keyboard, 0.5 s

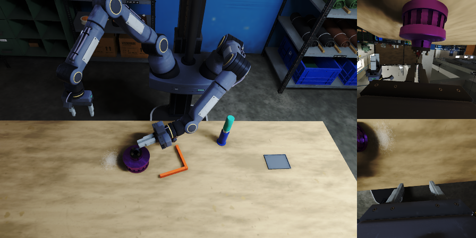R -358 835 693, 0 100 0, -100 0 -5, 68. L -89 854 559, -90 17 -39, 40 0 -92, 8. Base. Camera 987, 6 77 63, 100 -8 0

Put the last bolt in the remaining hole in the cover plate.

L> a4 f5 s1 x8
